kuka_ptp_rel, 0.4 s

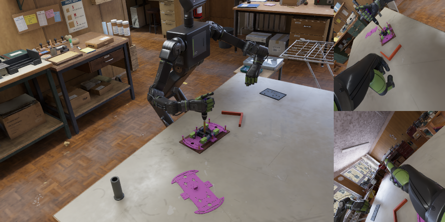R joints -3 37 32 90 120 -64 15, 448 -395 996, 25 97 4, 96 -26 6, 0, tips 67 95 80, 22 48 78, 5 45 77, -12 43 76, -29 46 75. L joints 60 24 -57 90 83 -77 -36, 471 9 893, 0 0 -100, 0 100 0, 4, tips 17 -33 107, 18 -61 108, 6 -44 74, -10 -40 66, -21 -39 59. Torso joints 390. Base. Camera 1186 -1561 1759, -58 63 -52, 77 64 -9

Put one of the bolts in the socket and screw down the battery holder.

R: PTP_REL {A1 -0.37, A2 -0.16, A3 0.33, A4 0.12, A5 0.09, A6 -0.20, A7 -0.14}
L: GRIP(4.5)
